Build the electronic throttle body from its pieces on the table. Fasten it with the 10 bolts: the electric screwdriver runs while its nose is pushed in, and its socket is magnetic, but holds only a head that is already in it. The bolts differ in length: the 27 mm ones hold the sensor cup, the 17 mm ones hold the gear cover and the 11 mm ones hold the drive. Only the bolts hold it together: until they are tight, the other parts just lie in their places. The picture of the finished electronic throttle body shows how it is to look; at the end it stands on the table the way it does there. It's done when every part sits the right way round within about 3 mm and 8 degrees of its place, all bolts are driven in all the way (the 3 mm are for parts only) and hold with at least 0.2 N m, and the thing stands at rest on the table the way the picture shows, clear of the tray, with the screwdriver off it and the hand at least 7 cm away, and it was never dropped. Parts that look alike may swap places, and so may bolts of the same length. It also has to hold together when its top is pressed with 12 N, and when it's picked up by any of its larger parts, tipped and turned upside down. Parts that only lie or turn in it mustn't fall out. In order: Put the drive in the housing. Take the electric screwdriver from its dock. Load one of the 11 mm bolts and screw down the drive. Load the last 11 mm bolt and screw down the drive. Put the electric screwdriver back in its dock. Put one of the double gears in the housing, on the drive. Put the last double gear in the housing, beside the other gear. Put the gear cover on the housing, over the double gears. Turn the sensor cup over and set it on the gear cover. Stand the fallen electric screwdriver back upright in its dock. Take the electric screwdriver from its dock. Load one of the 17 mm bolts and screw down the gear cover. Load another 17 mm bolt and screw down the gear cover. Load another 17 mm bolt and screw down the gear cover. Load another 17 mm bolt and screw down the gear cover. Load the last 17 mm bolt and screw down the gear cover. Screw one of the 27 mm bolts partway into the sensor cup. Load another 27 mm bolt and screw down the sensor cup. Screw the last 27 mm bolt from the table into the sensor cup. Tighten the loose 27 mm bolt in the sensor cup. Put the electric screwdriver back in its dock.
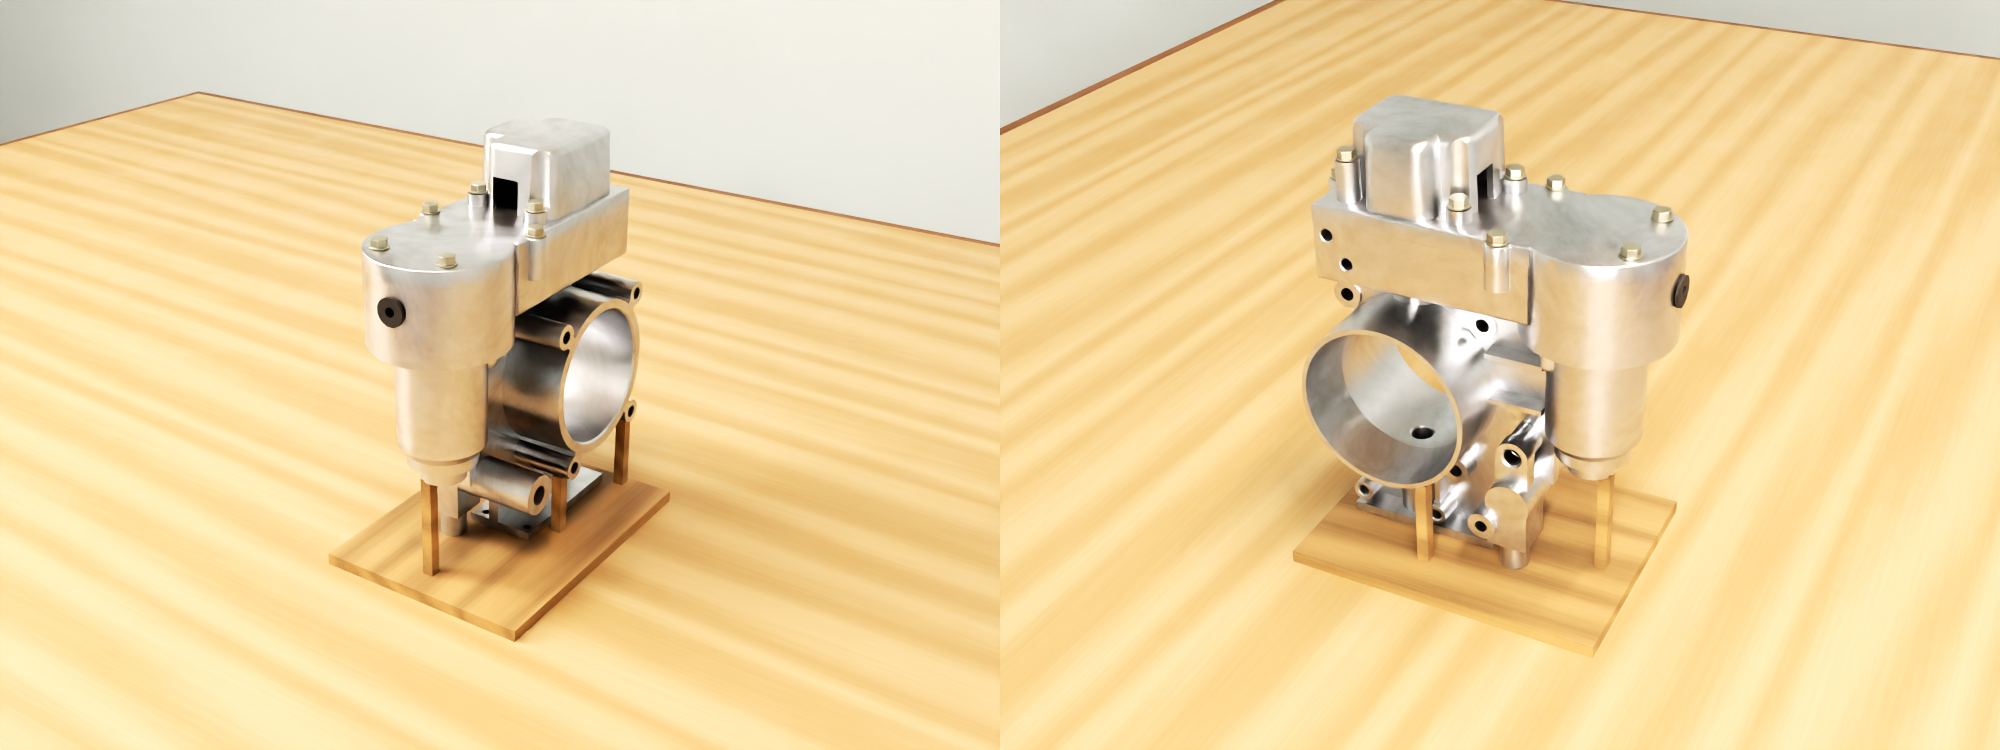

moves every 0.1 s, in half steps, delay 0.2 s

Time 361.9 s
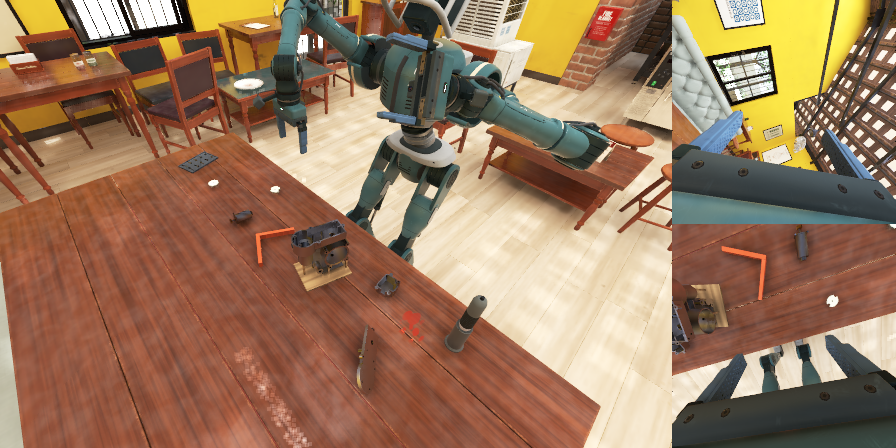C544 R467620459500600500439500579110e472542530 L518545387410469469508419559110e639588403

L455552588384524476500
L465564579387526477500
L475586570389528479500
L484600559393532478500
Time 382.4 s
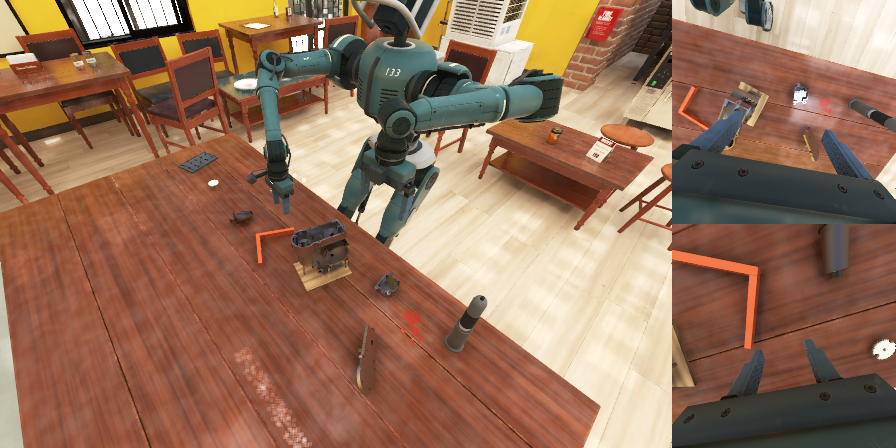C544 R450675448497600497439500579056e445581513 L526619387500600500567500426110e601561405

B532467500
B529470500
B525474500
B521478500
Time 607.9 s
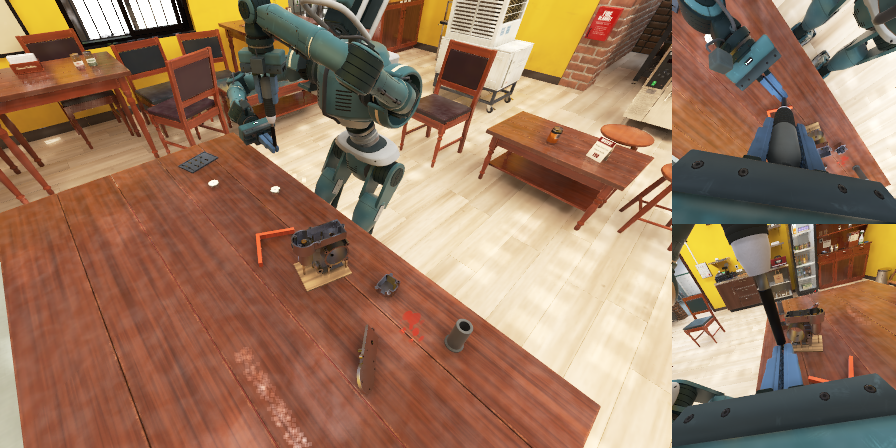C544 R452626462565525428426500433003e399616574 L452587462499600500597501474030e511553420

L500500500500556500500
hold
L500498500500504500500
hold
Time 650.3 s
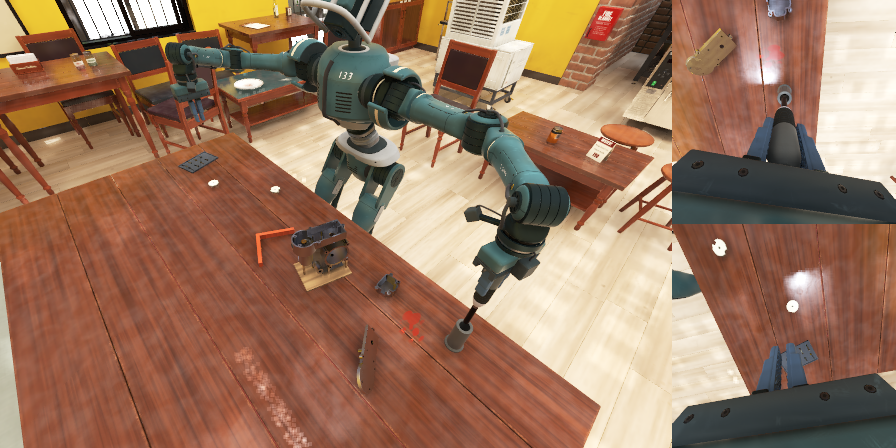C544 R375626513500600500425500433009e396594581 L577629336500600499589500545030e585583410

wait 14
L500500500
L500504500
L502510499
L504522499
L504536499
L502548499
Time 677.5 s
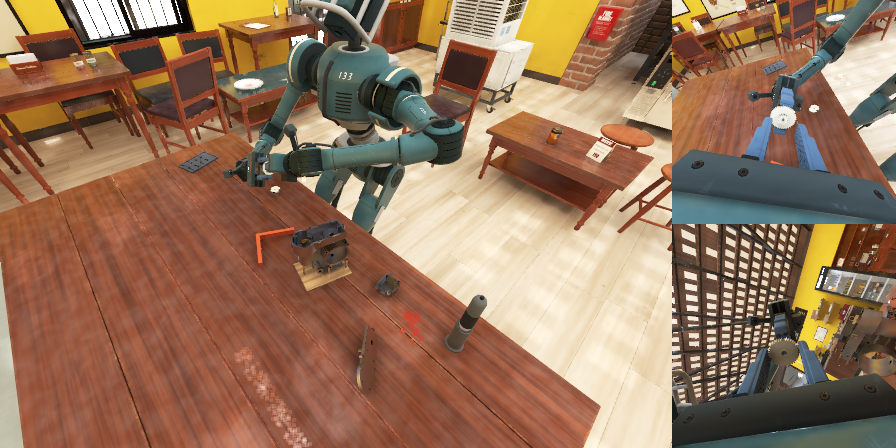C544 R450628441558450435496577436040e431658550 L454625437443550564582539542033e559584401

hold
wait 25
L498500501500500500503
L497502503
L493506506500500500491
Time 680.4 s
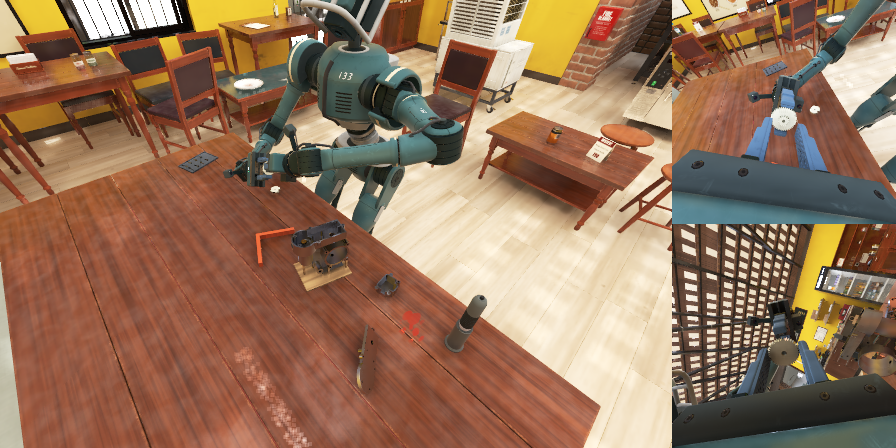C544 R450628441558450435496577436040e431658550 L453625437442550564582539542033e559584401

L491510511
L489512512
L489512512
L491508511
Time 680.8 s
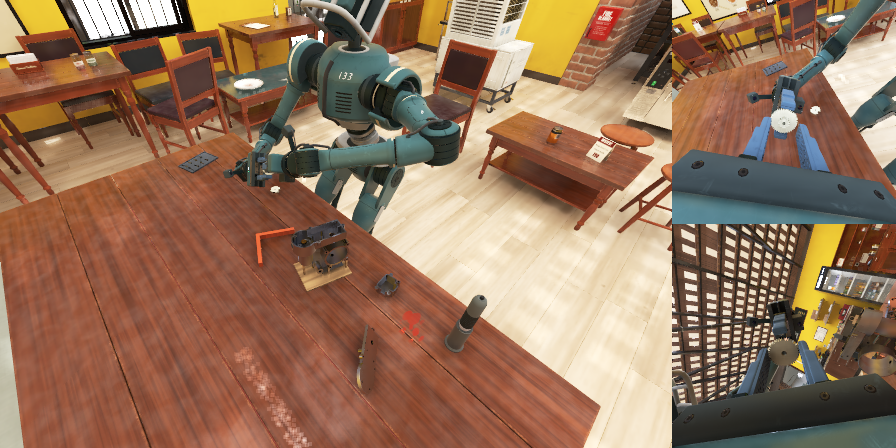C544 R450628441558450435496577436040e431658550 L452627439442550564582539542036e557585401

L493506511
L494504508
L495504504
L499502502500500500473
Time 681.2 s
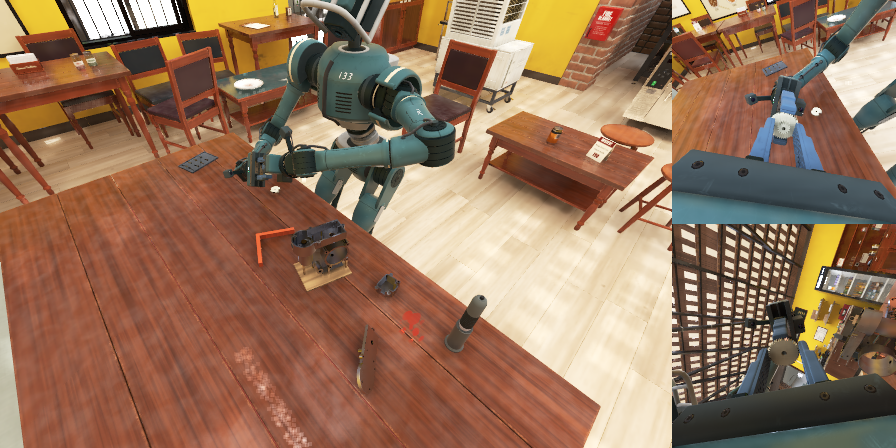C544 R450628441558450435496577436040e431658550 L450629441442550564582539542026e555585400

hold
hold
hold
L498502501
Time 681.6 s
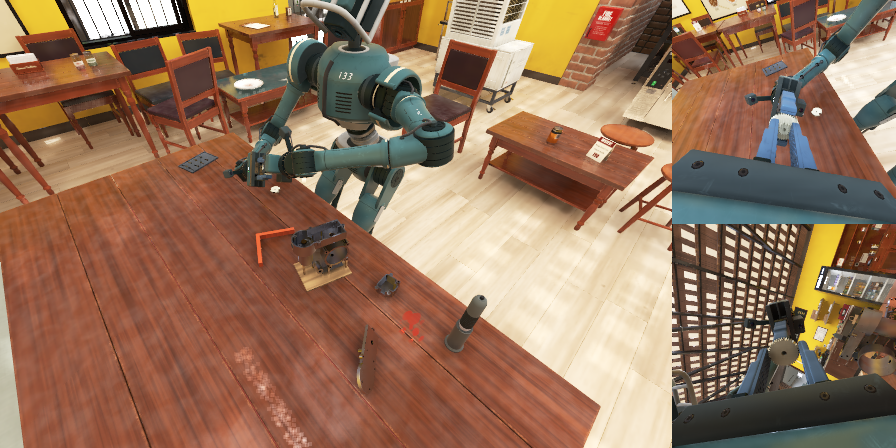C544 R450629441558450435496577437040e431658551 L449629441442550564581539543016e554585400

hold
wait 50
R502498499500498500515
R502498499500498500510
R500502500500500500500
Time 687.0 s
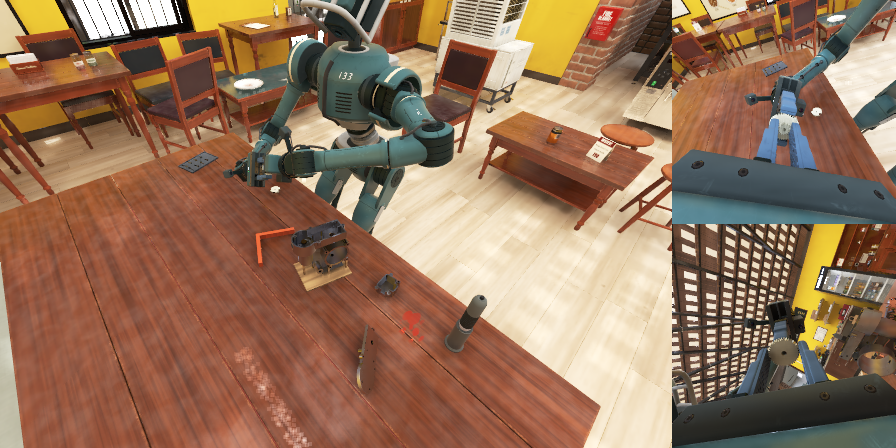C544 R450629441558450435495577437040e431658551 L449629441442550564582539542016e554585400

hold
hold
R498500501
R496502501
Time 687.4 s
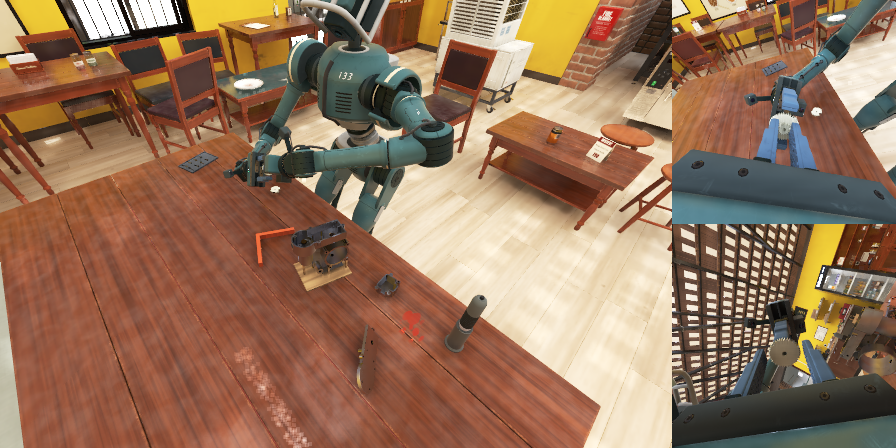C544 R450629441558450436496577436050e431658550 L449629441442550564582539542016e554585400

R492506507
R486510515
R478518523 L502500499
R471522529501500502500 L503500497
R463522536506500507500 L509504489496500493500
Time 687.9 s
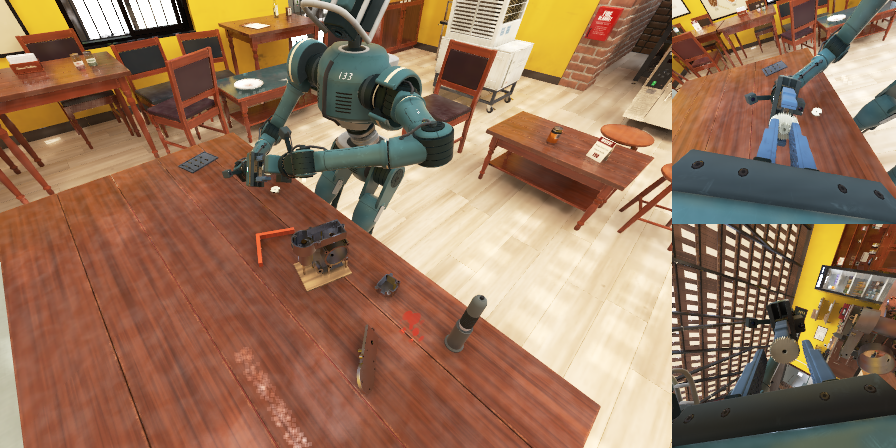C544 R448630442558450436496577436050e430658552 L449629441442550564582539542016e554585400

R457518544514500512500 L514510477492498486500e503476503
R452512550523500520500 L524514462487494479500
R448506551529500527500 L536518447481492472500
R443500553537500533500 L548526431475490466500
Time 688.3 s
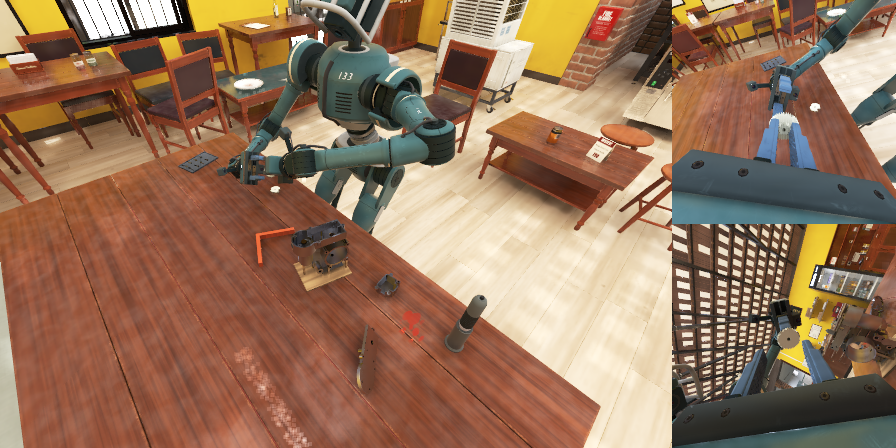C544 R441634450560456433492580441050e426656560 L451630439444555562583537542016e555583401

R440496558543500539500 L554532423471488459500e505452509
R436494559546500543500 L559530418468486457500e502464508
R435494561546498543500 L560528415466486456500e503486503
R435496561548498542500 L561530411466484456500e502500501
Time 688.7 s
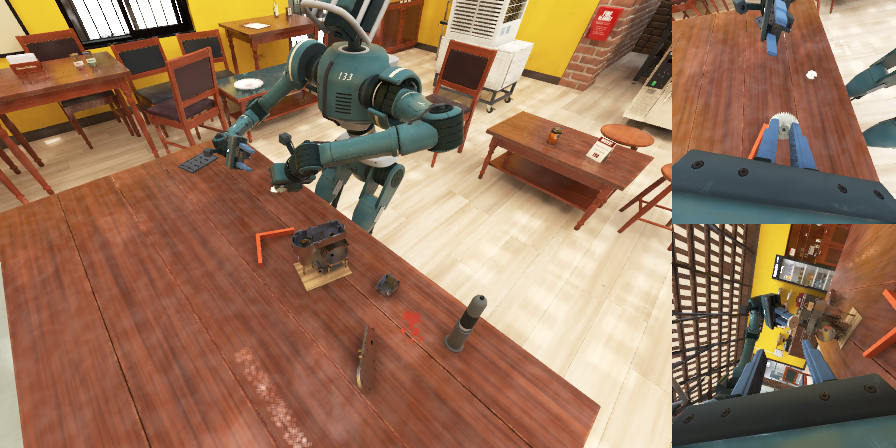C544 R429635462566490426472589463050e411640575 L461635425456576548587523543016e557575402

R432492564549500544500 L561530411465482458500
R430492567547500545500 L559528418466482462500e496494499
R428490567547500545500 L552524430469486467500e495504497
R424490567549500544500 L544522443474488474500
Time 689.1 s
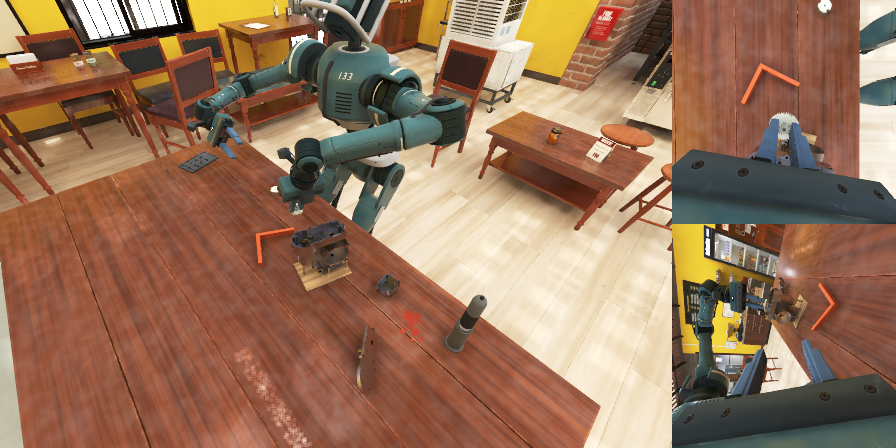C544 R415633475562537431444583494050e401618585 L474641407479595523586507550016e558573403

R423490565548500542500 L533522457480490481500
R423488569548498542500 L521514471488494487500
R425488570548498542500 L510512484493498492500e497512497
R426484568548500542500 L505508494
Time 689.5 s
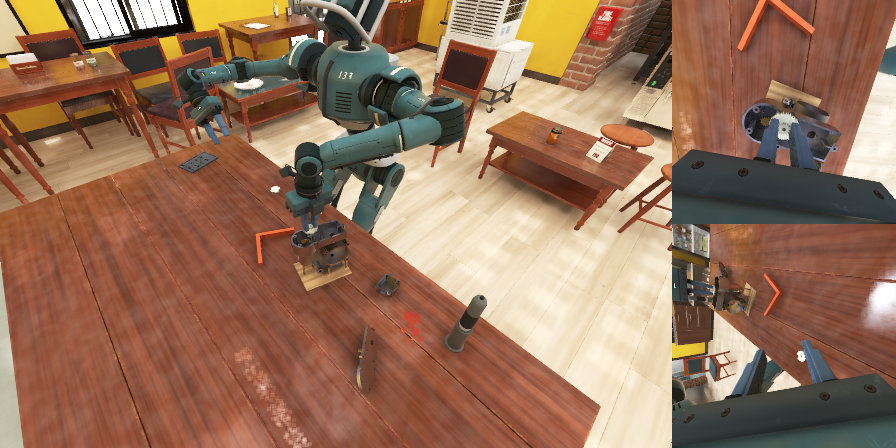C544 R398631490543576451421558519050e398605587 L483646394497600503582501558016e557573403

R430482565546500541500
R441482555537498535500
R455486545531498528500
R468490533525498520500
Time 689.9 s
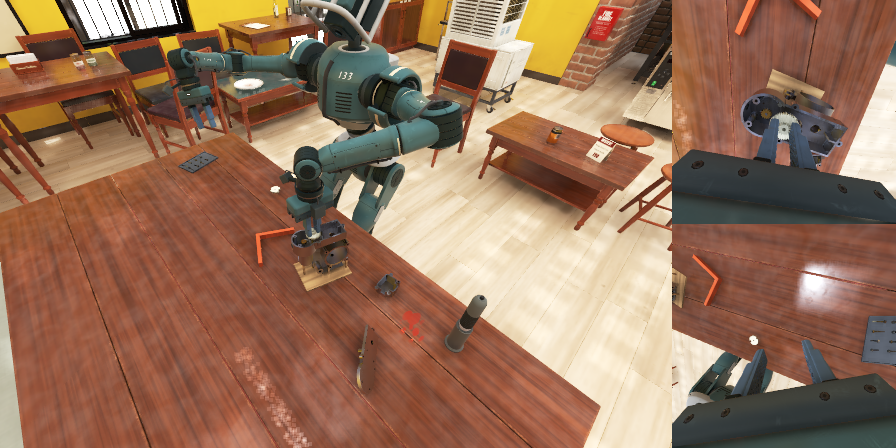C544 R382628505516597481409522534050e397597583 L485648392501600500581500558016e556575402

R480494518516498512500
R490498509
hold
hold
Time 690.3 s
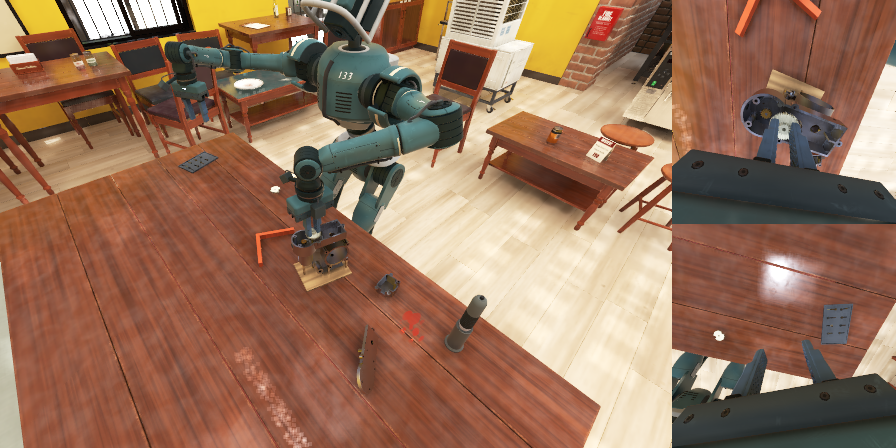C544 R375625512501600499407501536050e396594581 L485648392500600500581500558016e556575402

hold
hold
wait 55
L499504498
L498508499
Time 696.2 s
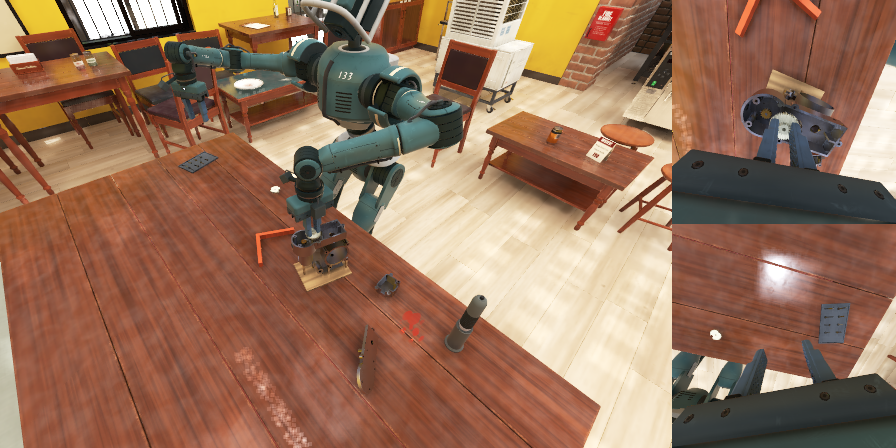C544 R374625513500600499406501535050e396594581 L485648392500600500581500558016e556575402

L498510499502502499500
L499508498
L500508500500500500500
L500510500
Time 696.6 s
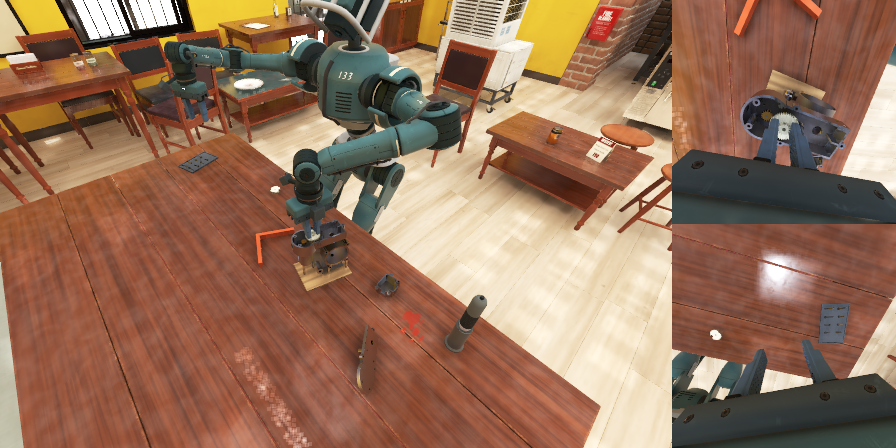C544 R374625513500600499406501535050e396594581 L484649392501600500582499558016e556575402

L502514499
L502510499
L502506499500502500500
L502504499500504500500
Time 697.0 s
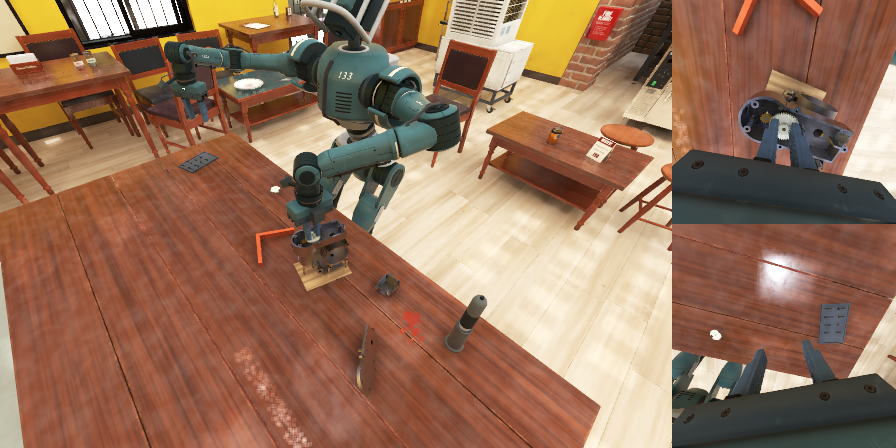C544 R374625513500600499406501535050e396594581 L484651392501600500582499558016e555576402

L501502498500500500500
L501502498500496500500
L502502499500494500500
hold
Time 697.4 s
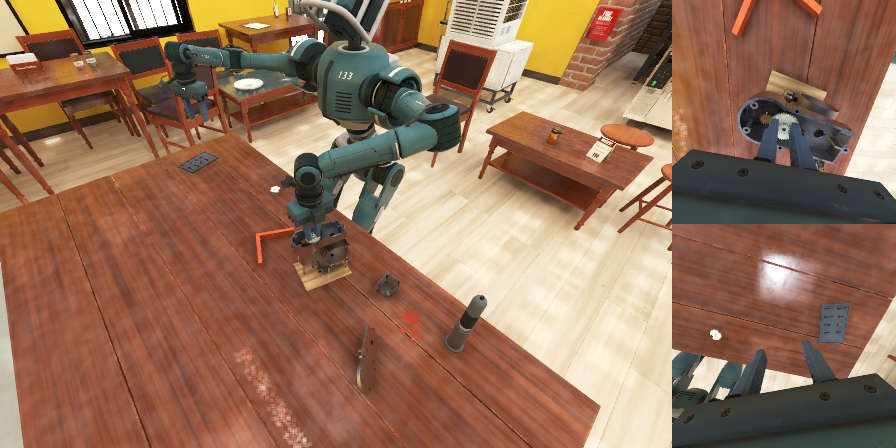C544 R374625513500600499406501535050e396594581 L484652392500600500582500557016e556577402

L502502499499500498500
L502502499499502498500
hold
hold
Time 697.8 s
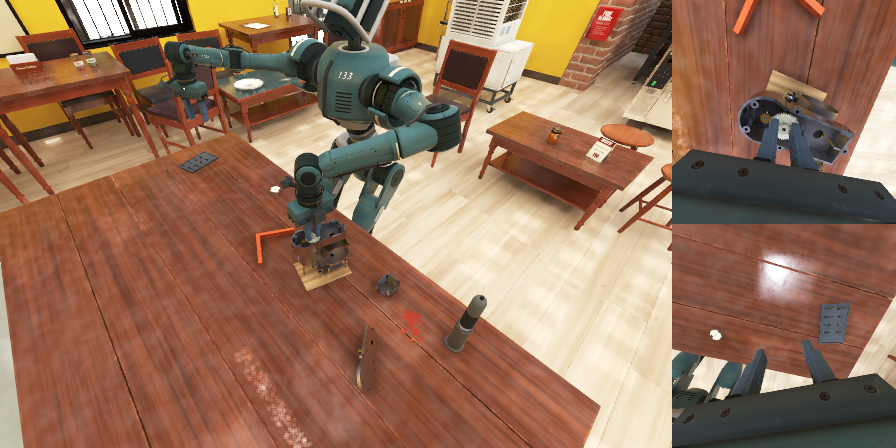C544 R374625513500600499406501535050e396594581 L484652392500600500581500559016e556577402

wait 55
L502500499
L500496500
L500494500502482499500
L500496500500454500500
L500498500499436498500
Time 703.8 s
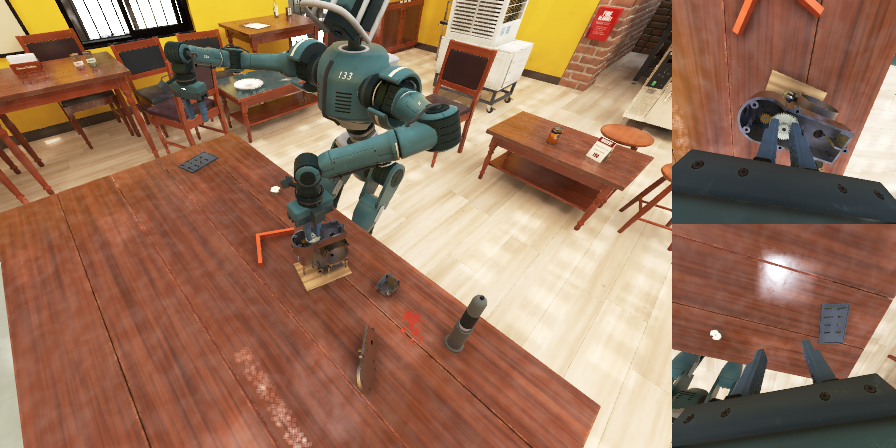C544 R374625513500600499406501535050e396594581 L484651392500600500580500559016e556577402

L500500500499430498500
L500500500500430500500e502508499
Re501496502 L500500500498430501500
L500502500500448500500
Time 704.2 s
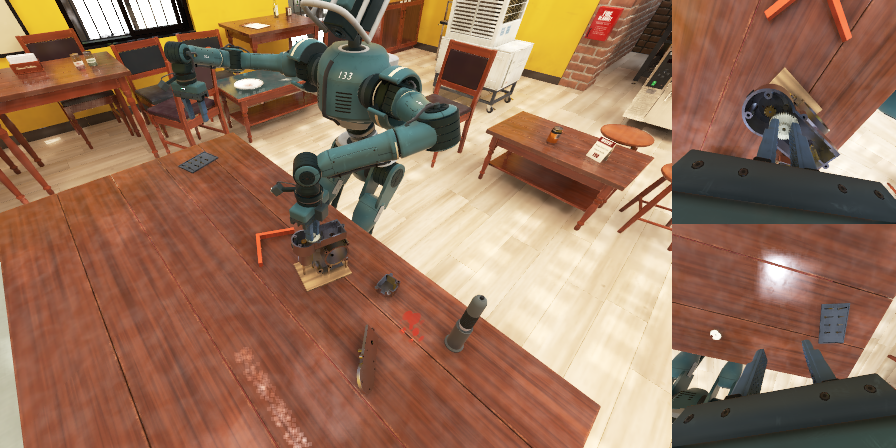C544 R374625513500600499406501535050e396594581 L484651392501600501545499589016e555576402

R500500500 L500502500500476500500
L500504500
L502504499
L502504499500502500500
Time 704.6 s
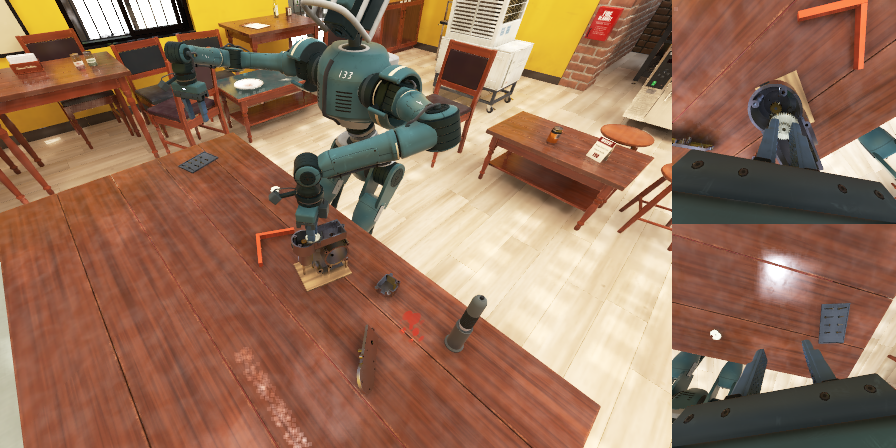C544 R374625513500600499406501535050e396594581 L484651392500600500516500599016e555576402

L502504499500504500500
hold
L500504500501498498500
L500504500501496498500
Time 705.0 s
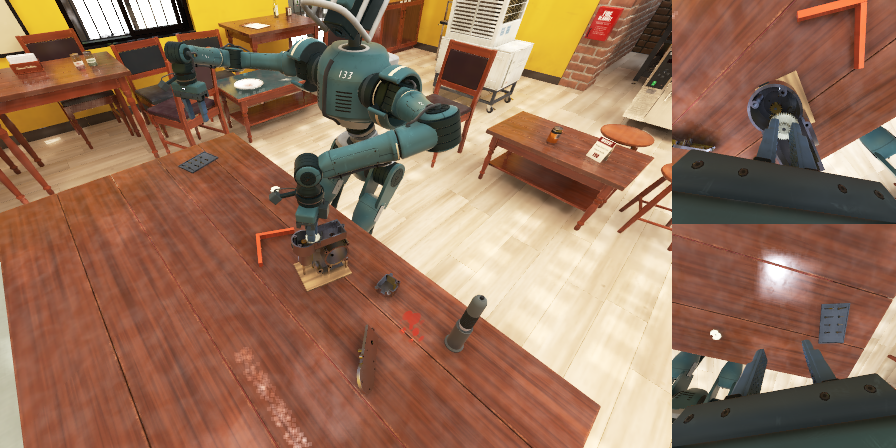C544 R374625513500600499406501535050e396594581 L484652392500600500518500598016e556577402

L502504499500496500500
hold
L500504500
L500504500501502498500
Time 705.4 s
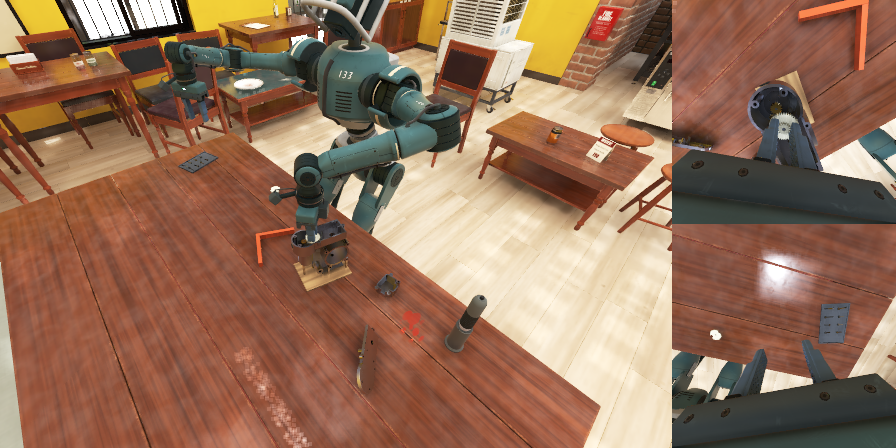C544 R374625513500600499406501535050e396594581 L484652392500600500515500599016e556577402

hold
hold
L500506500500502500500
hold
hold
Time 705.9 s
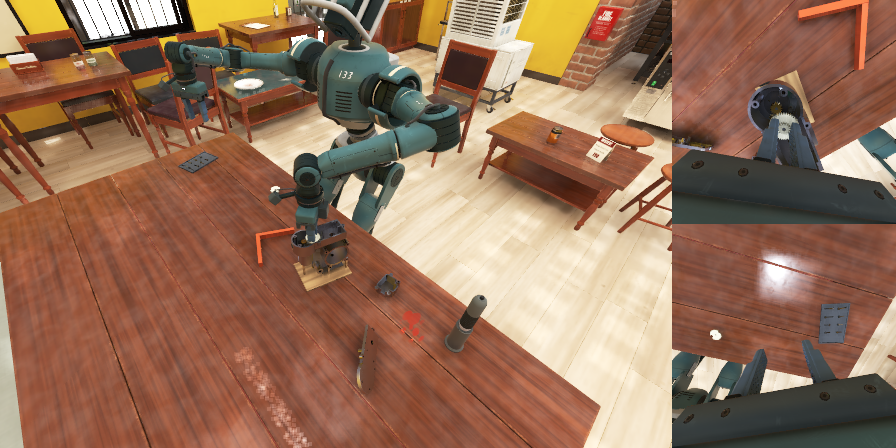C544 R374625513500600499406501535050e396594581 L484652392501600501516499599016e555577402

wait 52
L500502500
L500498500
L500494500500482500500
L500494500500448500500
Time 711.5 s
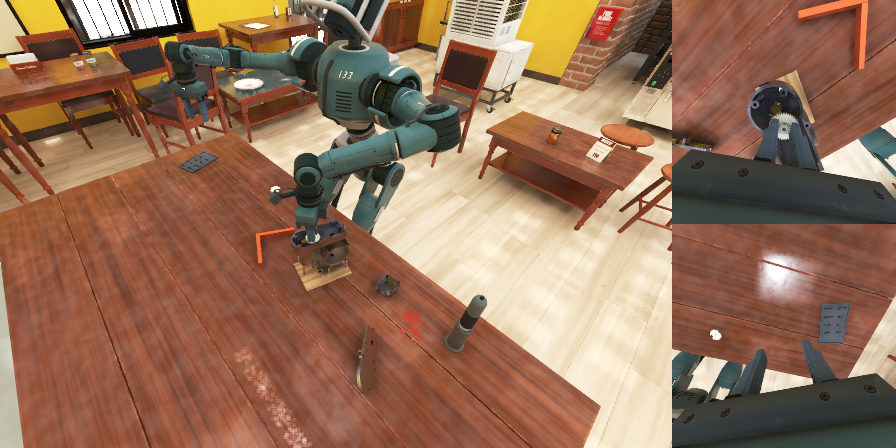C544 R374625513500600499406501535050e396594581 L484652392500600500517500599016e555577402

L500498500500424500500
L500500500500416500500
L500500500500434500500
L500502500500468500500
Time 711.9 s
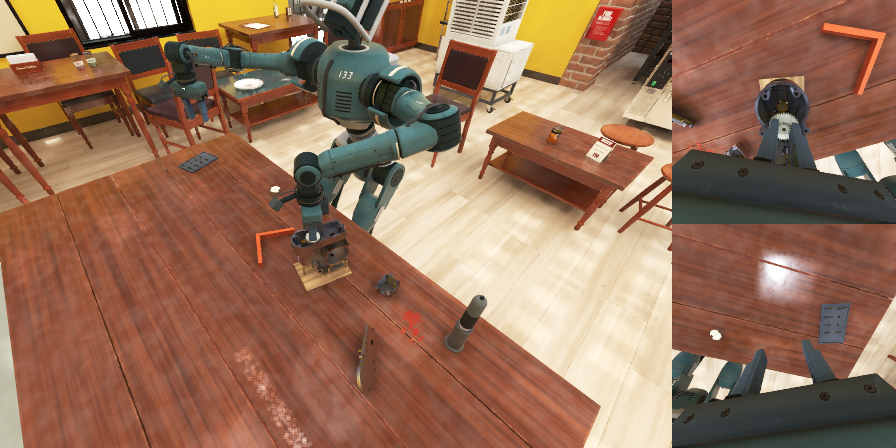C544 R374625513500600499406501535050e396594581 L484651392500600501476499597016e556576402

L500504500
L500506500
L502506499
L502504499500502500500
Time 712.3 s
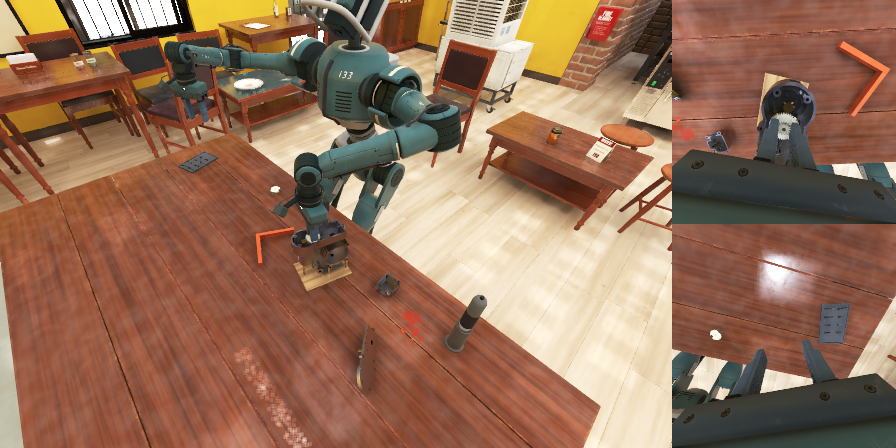C544 R374625513500600499406501535050e396594581 L484651392500600501456499590016e556577402

hold
L501504502
L501504502499496498500
L501504502501494498500
hold
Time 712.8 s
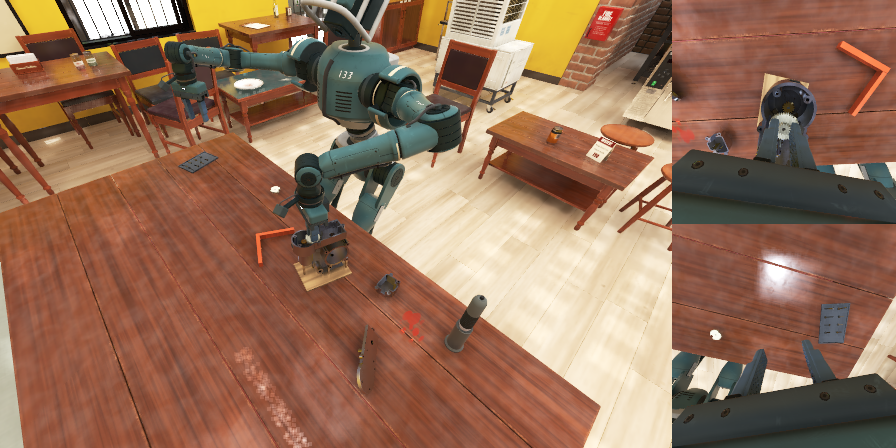C544 R374625513500600499406501535050e396594581 L484652392500600500456499590016e556577402

L502504501502502499500
L502504501500504500500
hold
hold
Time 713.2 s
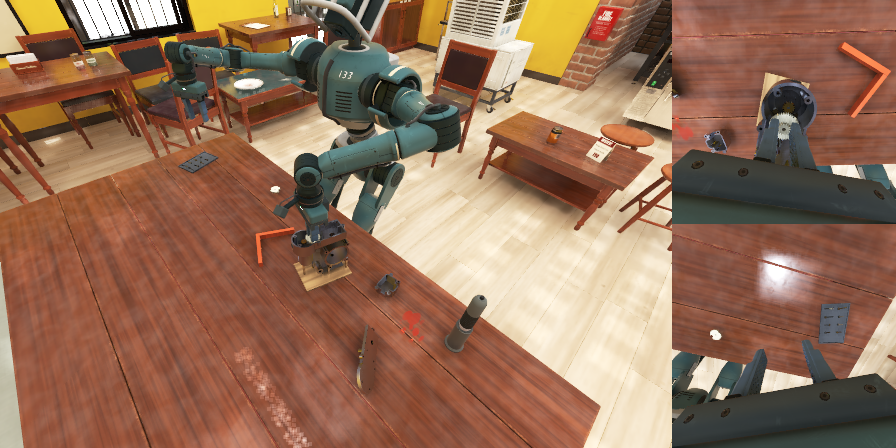C544 R374625513500600499406501535050e396594581 L484652392500600501454499589016e556577402

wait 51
L500500500
L500496500501492498500
L500496500500462500500
L500498500500440500500
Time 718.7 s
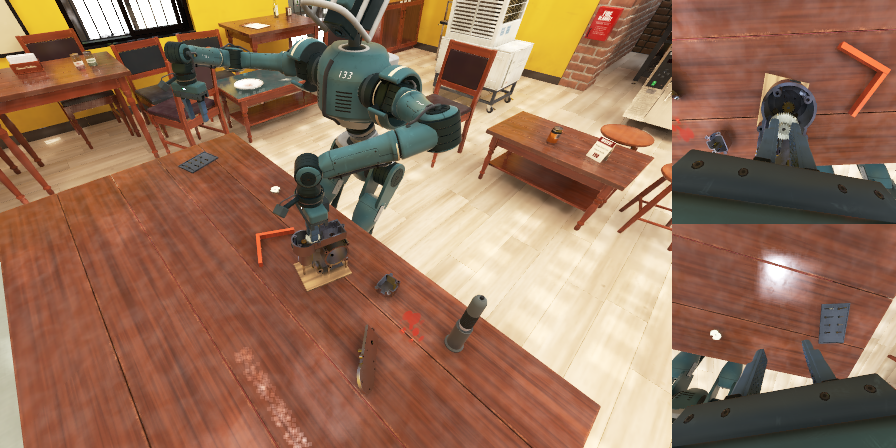C544 R374625513500600499406501535050e396594581 L484652392500600501455500589016e556577402

L502504499500456500500e499494502
L502508501
L502506501500502500500
hold
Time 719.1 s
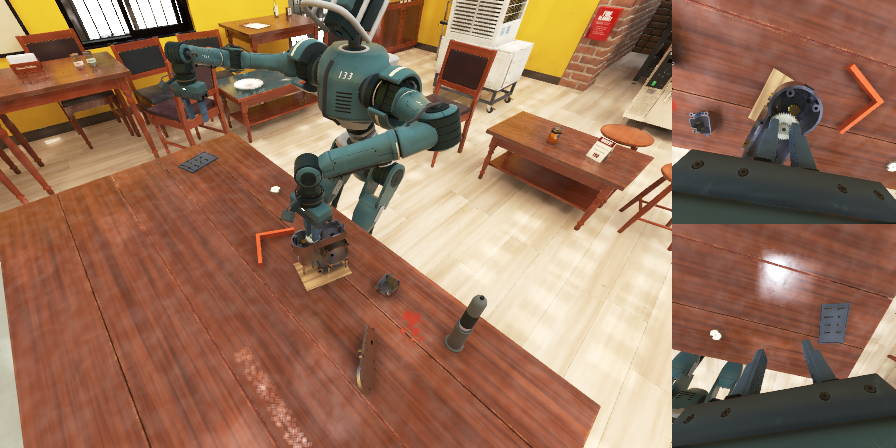C544 R374625513500600499406501535050e396594581 L484652392500600501430500571016e556576402

hold
L501504502499498498500
L501504502499496498500
L501502502500496500500e501510498
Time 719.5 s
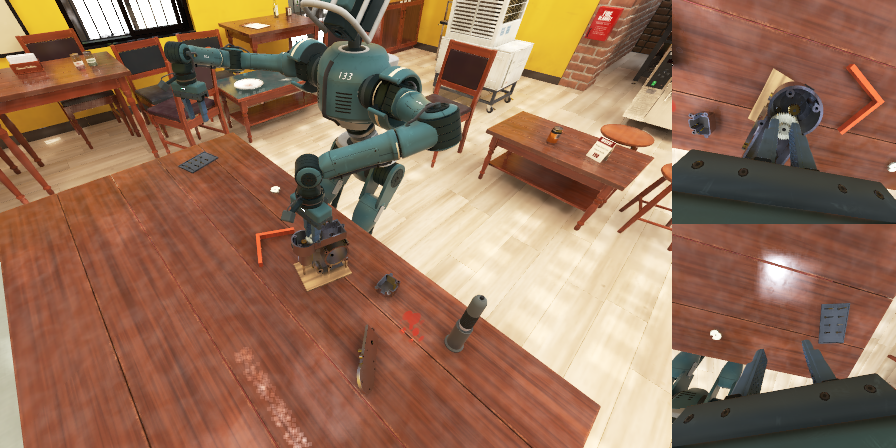C544 R374625513500600499406501535050e396594581 L484652392500600501430499572016e556576402

L501502502502500499500
L502500501502502499500e503512497
hold
L502500501500502500500
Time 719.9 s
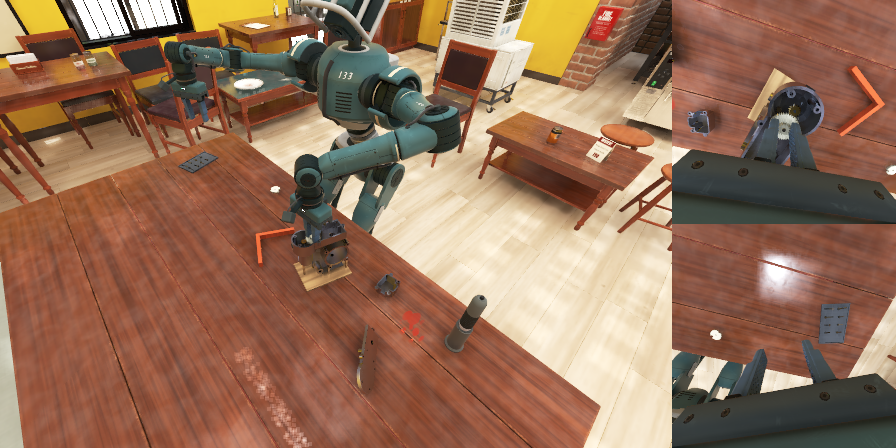C544 R375625513500600499406501535050e396594581 L484653392500600500429500571016e556577402

hold
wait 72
L500500500
L500498500
L500494500
